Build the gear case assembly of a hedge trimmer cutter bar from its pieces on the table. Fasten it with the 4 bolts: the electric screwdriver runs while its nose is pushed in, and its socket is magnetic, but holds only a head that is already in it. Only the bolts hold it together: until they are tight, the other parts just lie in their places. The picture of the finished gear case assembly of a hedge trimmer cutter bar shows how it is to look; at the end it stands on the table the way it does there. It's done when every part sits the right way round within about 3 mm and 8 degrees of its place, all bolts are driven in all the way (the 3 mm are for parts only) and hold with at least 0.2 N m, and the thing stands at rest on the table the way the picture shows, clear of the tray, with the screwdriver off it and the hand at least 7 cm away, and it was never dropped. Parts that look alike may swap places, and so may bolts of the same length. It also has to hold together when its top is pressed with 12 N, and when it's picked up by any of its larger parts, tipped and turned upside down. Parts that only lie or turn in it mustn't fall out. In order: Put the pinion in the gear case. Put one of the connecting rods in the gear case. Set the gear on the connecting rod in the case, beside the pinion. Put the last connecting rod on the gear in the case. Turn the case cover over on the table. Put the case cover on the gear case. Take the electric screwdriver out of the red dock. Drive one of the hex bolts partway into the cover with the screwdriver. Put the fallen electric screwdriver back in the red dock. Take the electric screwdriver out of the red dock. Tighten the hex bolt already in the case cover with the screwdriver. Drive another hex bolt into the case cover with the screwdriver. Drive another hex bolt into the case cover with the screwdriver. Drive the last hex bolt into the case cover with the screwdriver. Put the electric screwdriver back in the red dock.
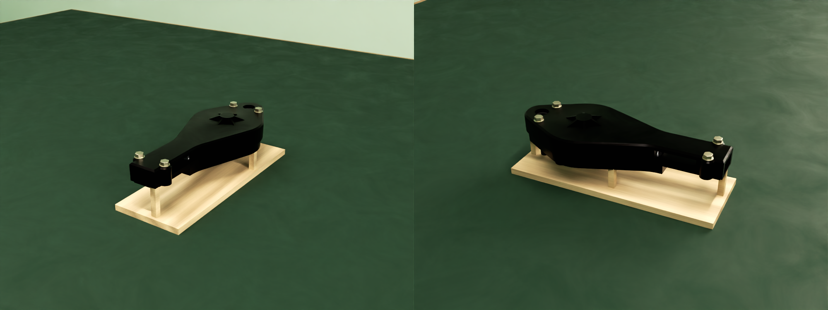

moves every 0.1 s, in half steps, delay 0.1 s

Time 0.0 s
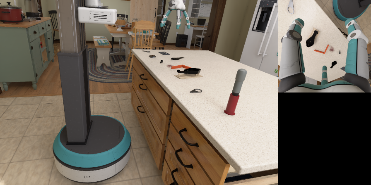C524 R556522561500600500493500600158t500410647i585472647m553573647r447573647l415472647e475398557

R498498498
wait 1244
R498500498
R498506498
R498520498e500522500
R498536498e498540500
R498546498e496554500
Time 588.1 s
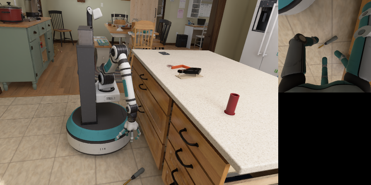C524 R498727534501600500571499429064t500460647i613464629m524532647r477532647l388464629e470578577

R500558500e454620573
R500552500e450616577
R500544500e448612579
R500536500e448604579
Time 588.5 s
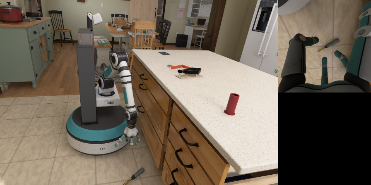C524 R498739534501600499571499429064t500460647i613464629m524532647r477532647l388464629e471589576

R500530498e448596579
R500522498e452588575
R500512500e454574571
R500504500e457562564
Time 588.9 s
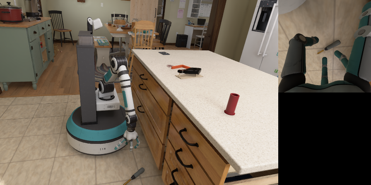C524 R498745534501600499571499429064t500460647i613464629m524532647r477532647l388464629e468596579

Re465552554
Re472542544
Re480532533
Re487522521
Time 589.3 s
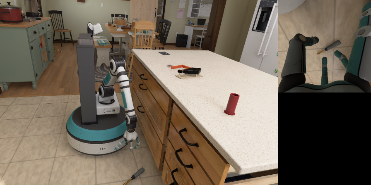C524 R498745534501600500571499429064t500460647i613464629m524532647r477532647l388464629e465601585

hold
R502500500
R506506496
R513512487
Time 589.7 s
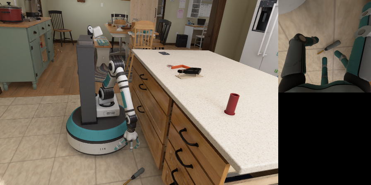C524 R498745534501600500571499429064t500460647i613464629m524532647r477532647l388464629e464602586

R525522477500498500500
R534532470
R544544460
R553550451500498500500
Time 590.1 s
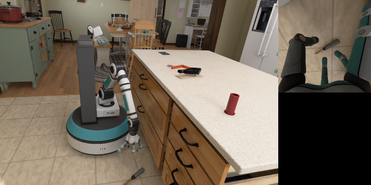C524 R504751528500600500571500430064t500460647i613464629m524532647r477532647l388464629e471610578

R553550451
R548546455
R538542470
R529540484
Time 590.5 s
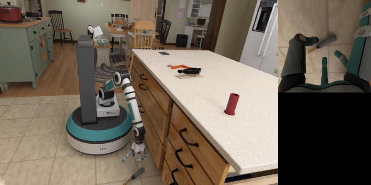C524 R515762518500600501572501430064t500460647i613464629m524532647r477532647l388464629e479622570

R522540493
R518542497
R516542501
R516538503
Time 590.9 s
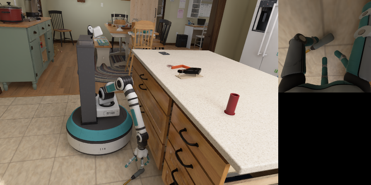C524 R520772517500600501572500430064t500460647i613464629m524532647r477532647l388464629e483629566

R514530501
R508522502
R504512502
hold
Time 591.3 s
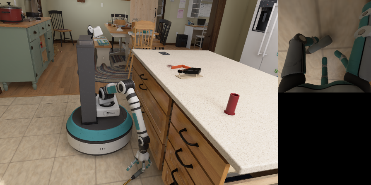C524 R522778517500600500572500430064t500460647i613464629m524532647r477532647l388464629e486634565

hold
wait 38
R500500500
R502508498
R502516498
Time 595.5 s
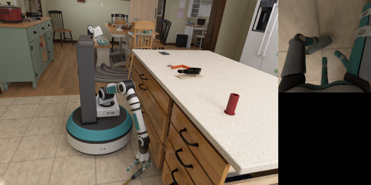C524 R523779517500600500572500430064t500460647i613464629m524532647r477532647l388464629e486634565

R502530500
R502540500
R500540500
R500530500498500500500
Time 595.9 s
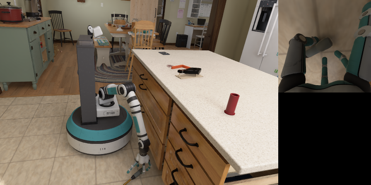C524 R523786517500600500572500430064t500460647i613464629m524532647r477532647l388464629e488640562

R500520500
R502512500
R500506500
hold
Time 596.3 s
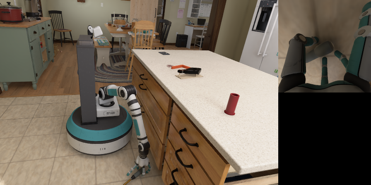C524 R523791517500600500572500430064t500460647i613464629m524532647r477532647l388464629e489643562

hold
R500498500
hold
Rt500501500m499498500r501499500
Rt500505500m497496500r503496500
R498498502t500506498i499500501m496495498r503495498l501500501
R498498502500502498500t500516494i495501504m491488495r509488495l505501504
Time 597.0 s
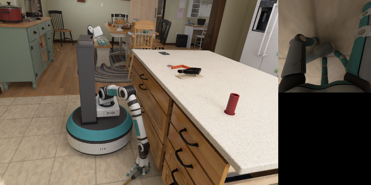C524 R523791517500600500572500430057t500464646i613464629m522529647r479530646l388464629e489643562

R498496500t500526487i494502505m485480489r514480489l506502505
R500496498500500500500t500529484i494502505m484478487r516478487l506502505
Rt500522487i494502505r512482490l506502505
R500498500t500523487i494502505m488482490l506502505
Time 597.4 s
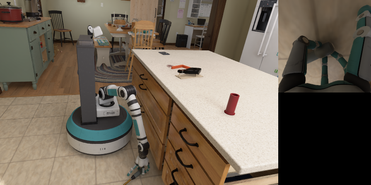C524 R523791517500600500571500430036t500474642i606466635m514521643r485521642l394465635e488643561

Rt500524486i494502505m489482490r511483491l506502504
Ri494502504l506502504
Ri494502504m489481489r511482490l506502504
Ri496501502r511481489l507502504
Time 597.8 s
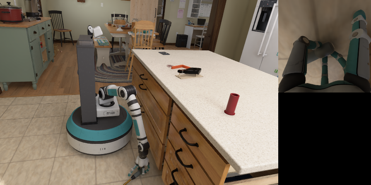C524 R523791517500600500571500430036t500475642i599468640m515522644r486522643l401468640e488643561

Rt500523487i496501503l507502504
Ri496501502l506502503
Rl506502503
Rt500524485i501500499
